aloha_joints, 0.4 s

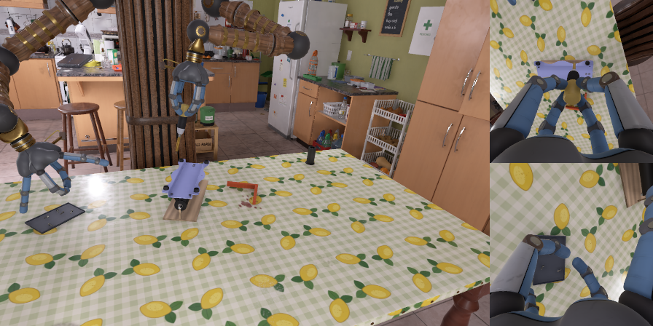R joints 85 56 -104 91 82 -72 8, 562 -405 861, 3 46 -89, 100 -2 3, 13, tips 0 -16 163, 146 0 157, 0 16 163, -145 0 159. L joints 40 71 -99 133 65 -85 112, 473 7 1083, 9 -21 -97, -95 -31 -2, 24, tips 0 26 177, 22 -2 178, 0 -17 177, -20 -2 178. Torso joints 498. Base. Camera 1577 -232 1394, -83 37 -42, 38 92 6
[0.697, 1.247, -1.724, 2.324, 1.126, -1.476, 1.947, 0.12, 0.000, 0.026, 0.177, 0.022, -0.002, 0.178, 0.000, -0.017, 0.177, -0.020, -0.002, 0.178, 1.485, 0.972, -1.819, 1.595, 1.432, -1.249, 0.139, 0.07, 0.000, -0.016, 0.163, 0.146, 0.000, 0.157, 0.000, 0.016, 0.163, -0.145, 0.000, 0.159, 0.498, 0.000, 0.000, 0.000]

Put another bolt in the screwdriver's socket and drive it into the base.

[0.631, 1.295, -1.785, 2.326, 1.168, -1.616, 2.023, 0.04, -0.002, -0.007, 0.155, -0.017, 0.003, 0.150, -0.002, 0.021, 0.147, 0.017, -0.001, 0.152, 1.429, 1.040, -1.915, 1.621, 1.160, -1.230, 0.370, 0.07, 0.000, -0.016, 0.163, 0.145, 0.000, 0.158, 0.000, 0.016, 0.163, -0.147, 0.000, 0.157, 0.498, 0.000, 0.000, 0.000]
